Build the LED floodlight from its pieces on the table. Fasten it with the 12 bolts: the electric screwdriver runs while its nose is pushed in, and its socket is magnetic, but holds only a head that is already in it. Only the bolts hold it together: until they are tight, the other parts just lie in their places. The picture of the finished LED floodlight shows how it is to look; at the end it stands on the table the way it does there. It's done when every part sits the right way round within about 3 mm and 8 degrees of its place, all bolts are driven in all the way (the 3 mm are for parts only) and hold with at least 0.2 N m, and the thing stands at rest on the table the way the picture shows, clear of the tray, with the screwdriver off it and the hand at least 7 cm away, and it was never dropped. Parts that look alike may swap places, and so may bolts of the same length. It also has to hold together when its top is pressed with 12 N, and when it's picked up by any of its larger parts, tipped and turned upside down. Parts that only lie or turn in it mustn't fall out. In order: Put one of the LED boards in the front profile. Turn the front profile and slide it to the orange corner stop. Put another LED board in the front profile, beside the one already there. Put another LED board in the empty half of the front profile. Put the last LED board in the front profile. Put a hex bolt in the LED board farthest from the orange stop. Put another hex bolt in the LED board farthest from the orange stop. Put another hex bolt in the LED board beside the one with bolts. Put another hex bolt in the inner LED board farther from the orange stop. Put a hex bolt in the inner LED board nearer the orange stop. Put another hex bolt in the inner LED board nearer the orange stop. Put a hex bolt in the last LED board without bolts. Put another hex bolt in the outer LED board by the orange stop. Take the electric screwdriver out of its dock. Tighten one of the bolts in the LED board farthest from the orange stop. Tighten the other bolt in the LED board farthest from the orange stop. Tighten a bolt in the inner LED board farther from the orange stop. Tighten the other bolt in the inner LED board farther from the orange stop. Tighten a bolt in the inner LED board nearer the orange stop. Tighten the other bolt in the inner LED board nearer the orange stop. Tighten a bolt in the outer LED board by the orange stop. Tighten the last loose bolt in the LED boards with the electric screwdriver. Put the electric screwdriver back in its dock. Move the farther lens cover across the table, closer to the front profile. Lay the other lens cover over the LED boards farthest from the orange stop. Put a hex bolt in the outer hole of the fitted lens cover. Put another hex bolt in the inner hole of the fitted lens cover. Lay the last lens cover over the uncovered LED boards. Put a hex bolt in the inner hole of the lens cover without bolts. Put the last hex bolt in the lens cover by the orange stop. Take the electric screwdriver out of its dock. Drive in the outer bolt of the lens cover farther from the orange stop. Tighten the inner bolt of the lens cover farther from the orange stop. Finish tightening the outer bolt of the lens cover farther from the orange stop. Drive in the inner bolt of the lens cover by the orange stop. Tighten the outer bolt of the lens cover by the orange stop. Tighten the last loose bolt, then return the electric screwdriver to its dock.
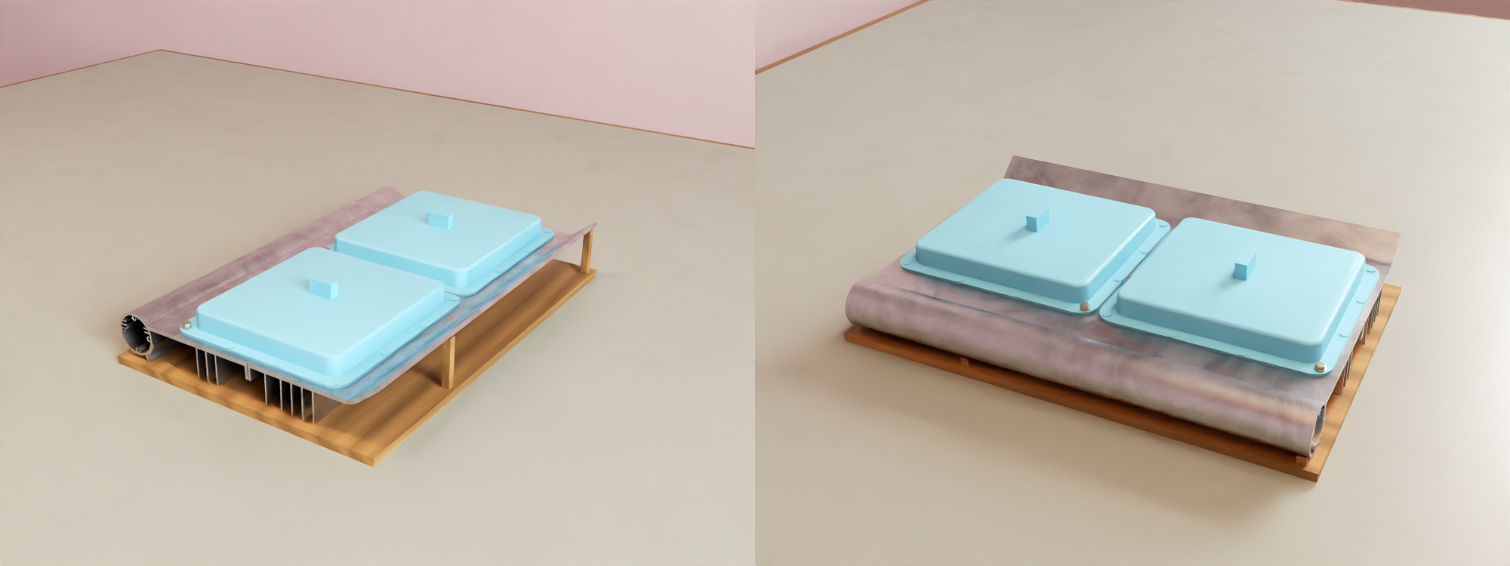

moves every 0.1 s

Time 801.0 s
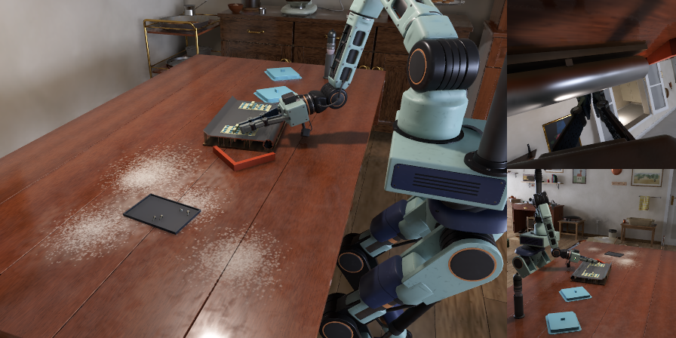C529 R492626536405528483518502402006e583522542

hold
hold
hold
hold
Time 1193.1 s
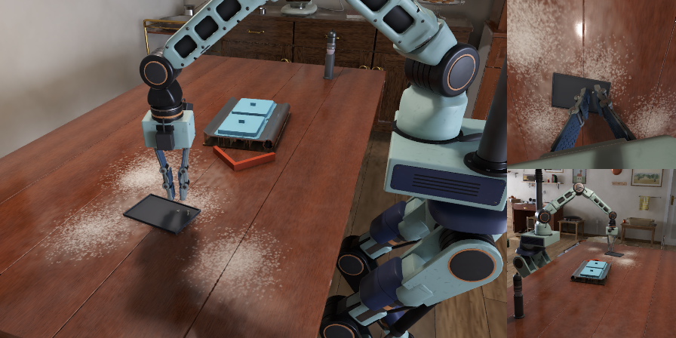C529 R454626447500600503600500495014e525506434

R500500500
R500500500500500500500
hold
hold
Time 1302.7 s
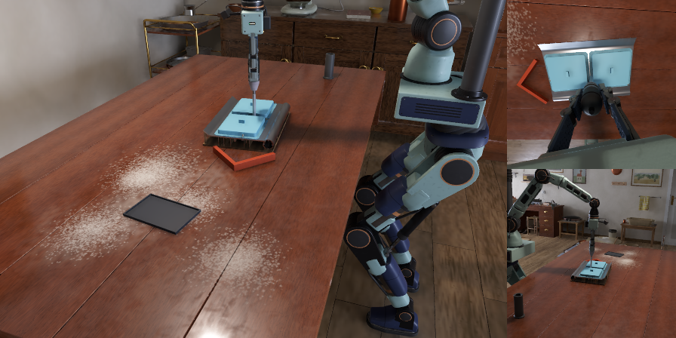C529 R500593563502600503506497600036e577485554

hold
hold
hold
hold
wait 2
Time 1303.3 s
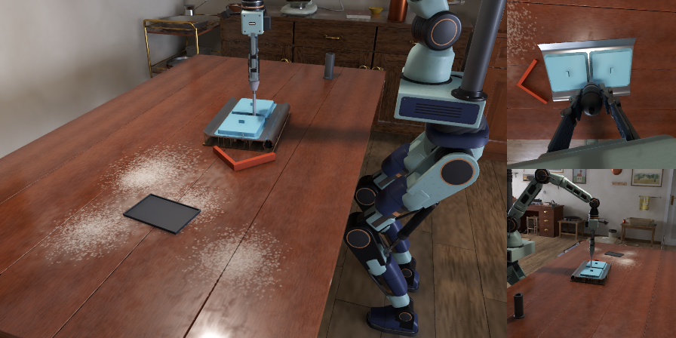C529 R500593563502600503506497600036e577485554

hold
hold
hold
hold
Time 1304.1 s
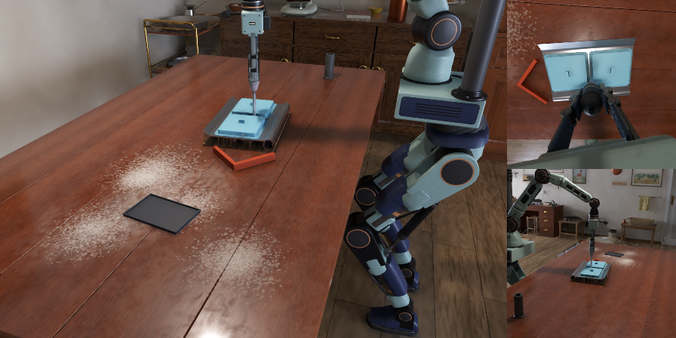C529 R500593563502600503506497600036e577485554

hold
hold
hold
hold
R500503500
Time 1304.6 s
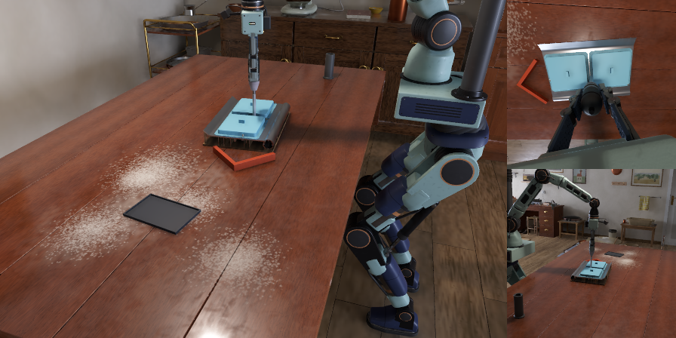C529 R500593563502600503506497600036e577485554

hold
R500503500
R500503500
R500504500
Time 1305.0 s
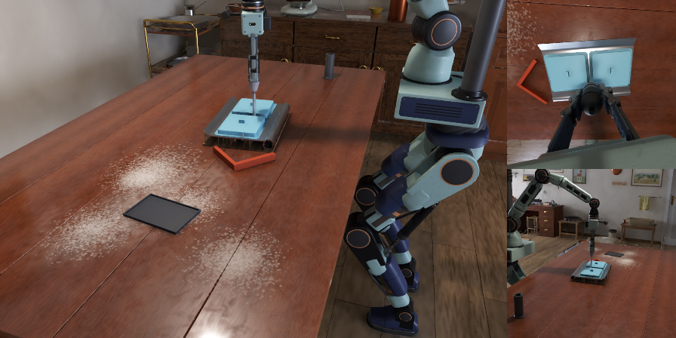C529 R500593563502600503506497600036e577485554

hold
hold
hold
hold
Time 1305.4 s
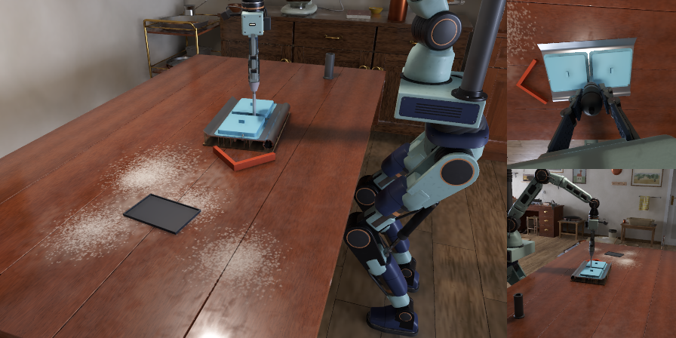C529 R500593563502600503506497600036e577485554

hold
hold
R500503500
R500504500
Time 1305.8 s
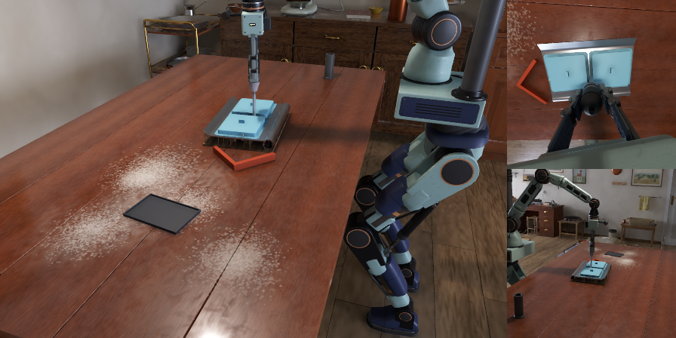C529 R500593563502600503506497600036e577485554

hold
hold
hold
hold
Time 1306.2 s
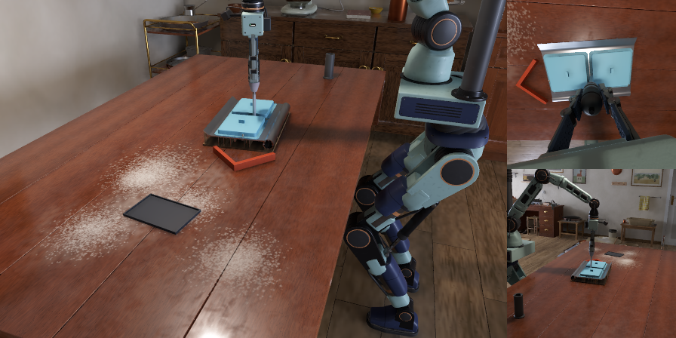C529 R500594563502600503506497600036e577485554

hold
hold
hold
R500503500
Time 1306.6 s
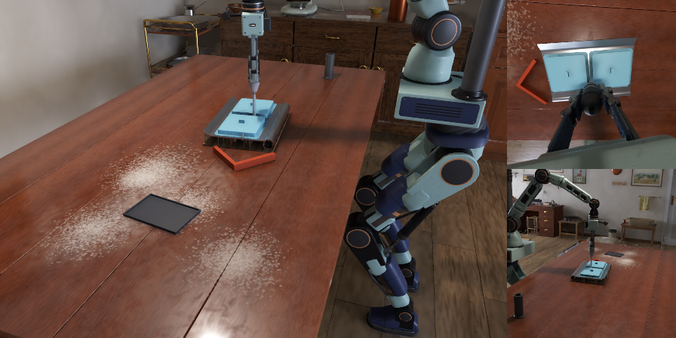C529 R500594563502600503506497600036e577485554

R500504500
hold
hold
R500504500
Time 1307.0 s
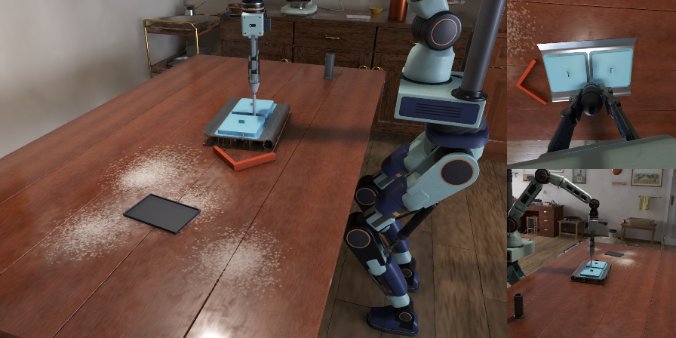C529 R500594563502600503506497600036e577486554

hold
hold
hold
hold
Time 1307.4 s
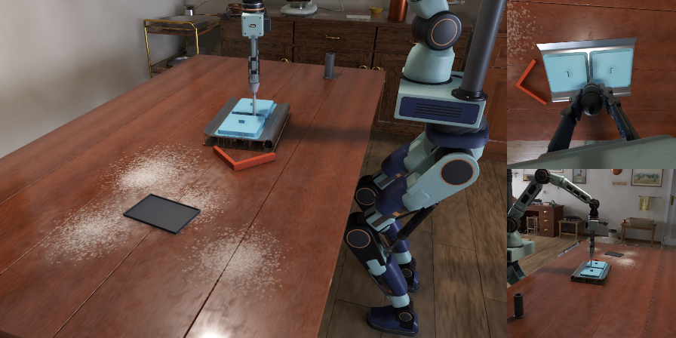C529 R500594563502600503506497600036e577486554

R500504500
hold
hold
R500504499500501499500
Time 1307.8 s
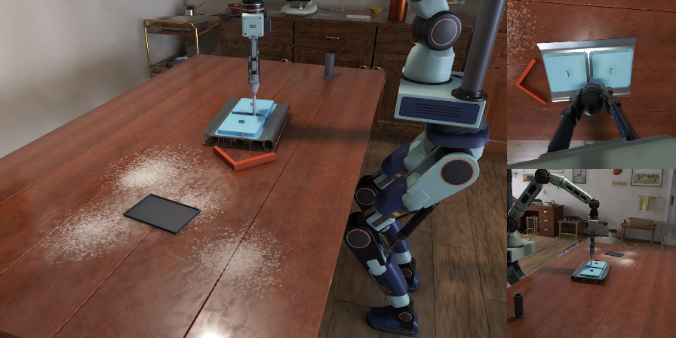C529 R500594563501600503505497600036e577486554

hold
hold
hold
R500504500
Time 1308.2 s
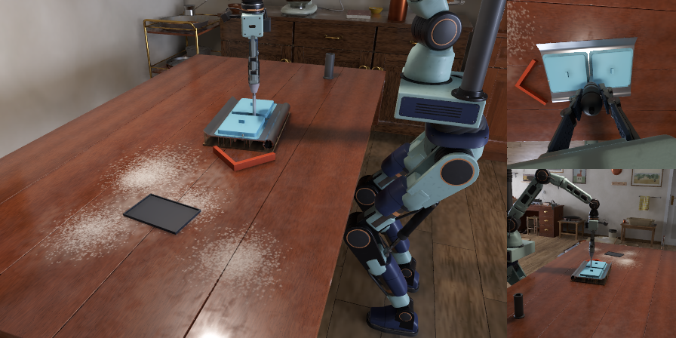C529 R500594563502600503506497600036e577486554

hold
hold
hold
hold
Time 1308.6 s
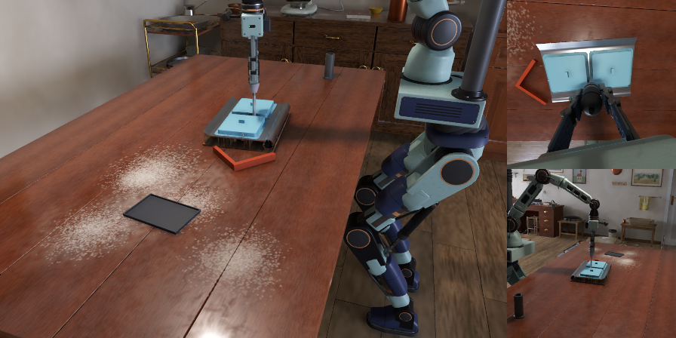C529 R500594563502600503506497600036e577486554

hold
hold
hold
hold
hold
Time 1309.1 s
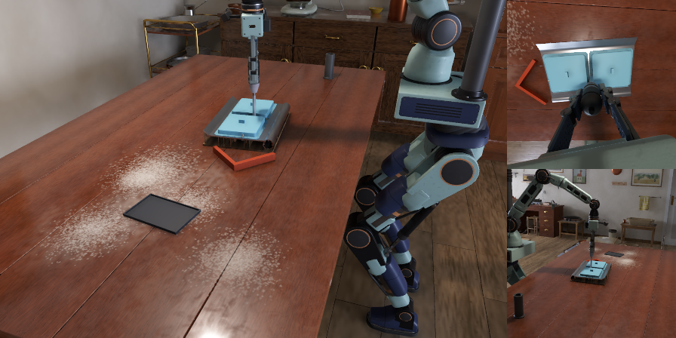C529 R500594563502600503506497600036e577486554

Re499501514
hold
hold
hold
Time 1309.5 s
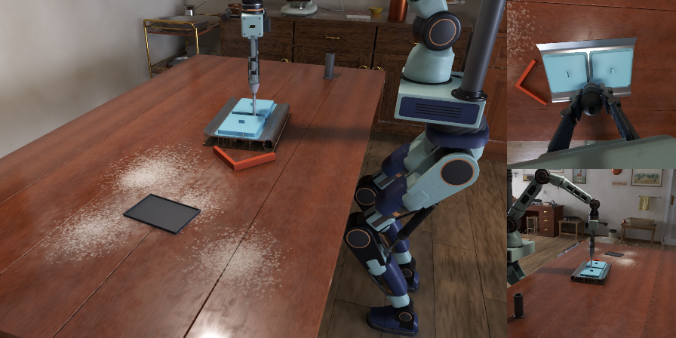C529 R500594563502600503506497600036e577486557

hold
hold
hold
R500499500
R501493501
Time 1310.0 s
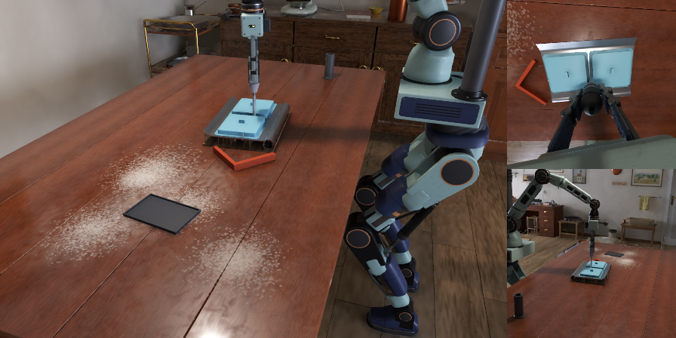C529 R500594563502600503506497600036e577486557

R501487501
R501481501
R501478503
R503480507
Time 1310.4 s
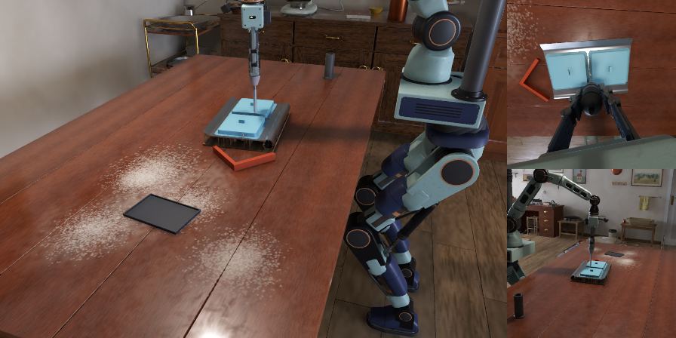C529 R500589563502600503506497600036e579484557

R509479520
R517480534499500500500
R521485542
R522492544499501500500
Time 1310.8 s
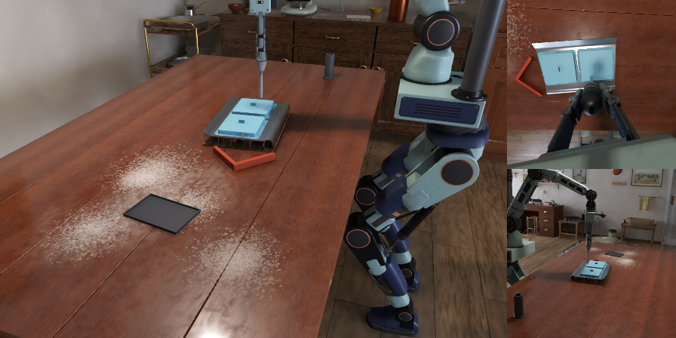C529 R507580576502600502506498600036e587480561

R520501543499501500500
R519509540
R516514532
R511516520500500500500
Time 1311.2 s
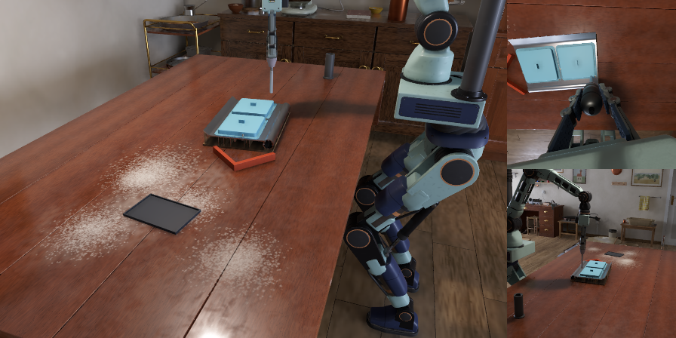C529 R516583593502600500507500600036e591478566

R506515510
R502511504
R501506501
R500502500
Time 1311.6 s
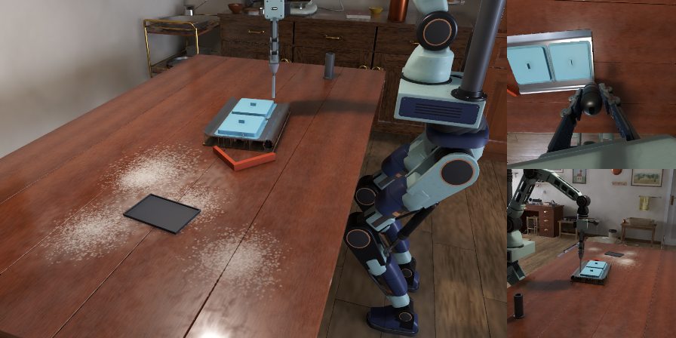C529 R517588595502600500507499600036e590479568

hold
hold
hold
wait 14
R502500500
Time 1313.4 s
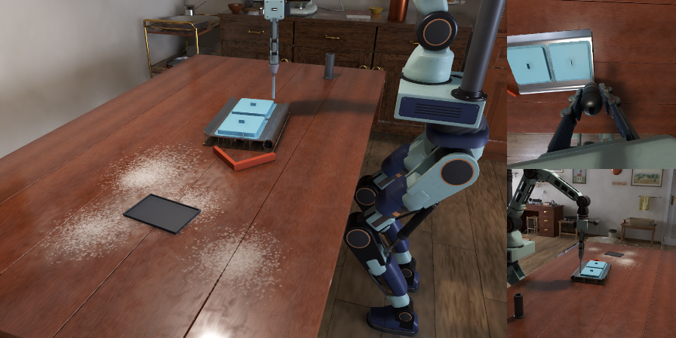C529 R517589595502600500507499600036e590479568

R505503500
R507505500
R505505499
R502504499
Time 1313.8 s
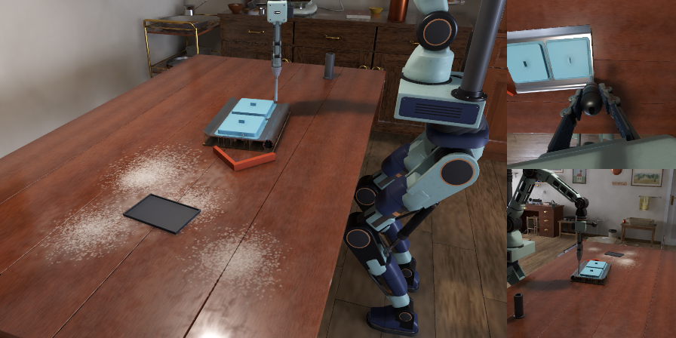C529 R519591595502600500507499600036e590479568

hold
hold
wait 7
R499499500499500501500
R498499500
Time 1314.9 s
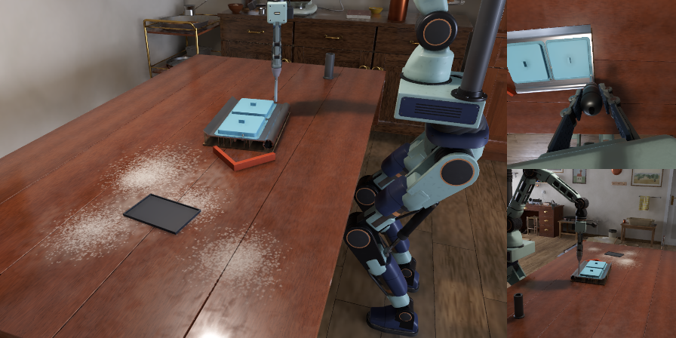C529 R519591595501600500507500600036e590479568

hold
hold
hold
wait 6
R500499500501500500500
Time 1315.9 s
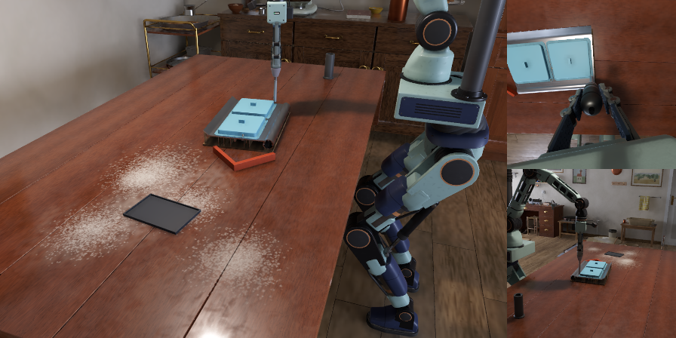C529 R519591595501600500507500600036e590479568

hold
hold
R500499501
hold
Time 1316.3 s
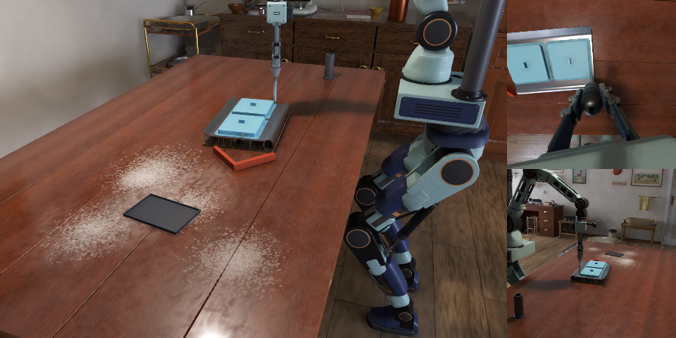C529 R519591595501600500507499600036e590479568

hold
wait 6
R500501500
R500503500
R500505500
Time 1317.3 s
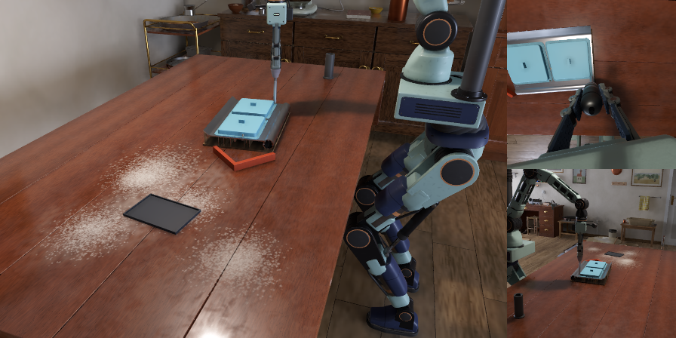C529 R519592595501600500507499600036e590479568

R500505500
R501505500
R500505500
hold
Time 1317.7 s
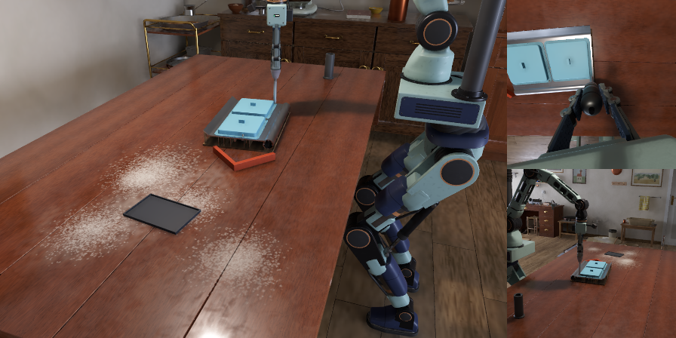C529 R519593596501600501507499600036e589479568

R500504499
hold
hold
R500504500
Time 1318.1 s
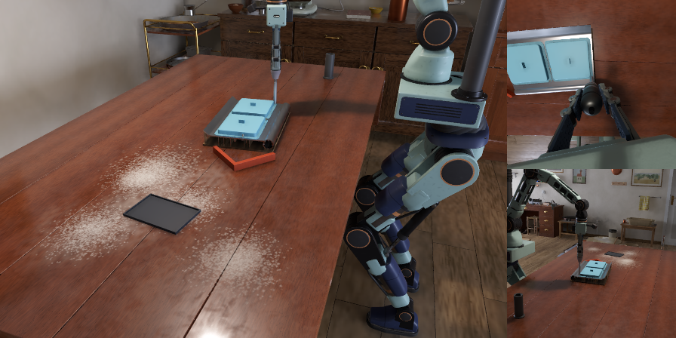C529 R519594595501600500507500600036e589480568

hold
R500504500
hold
hold
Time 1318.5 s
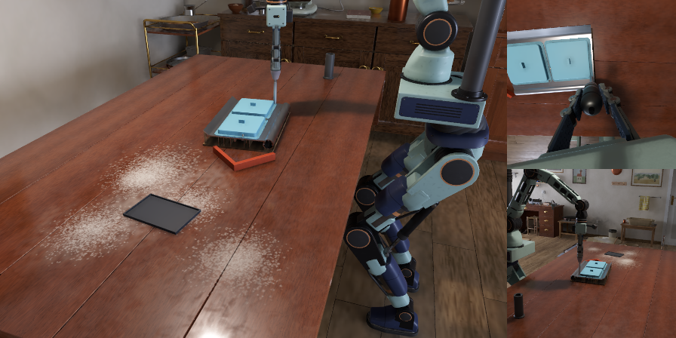C529 R519594595501600500507500600036e589480568

R500504500
hold
hold
R500504500
